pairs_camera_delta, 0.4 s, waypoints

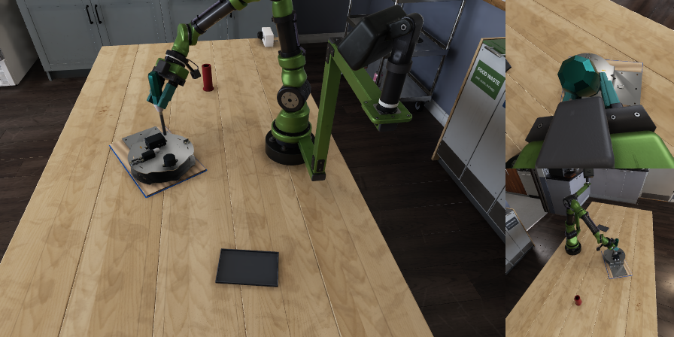R -287 -201 1085, -42 90 5, -79 -39 47, 38. Camera 765, 0 -76 -65

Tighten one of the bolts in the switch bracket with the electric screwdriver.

position x=+40 y=+4 z=-8 rotation rx=-0.1 ry=-0.1 rz=+0.1 grip=-10
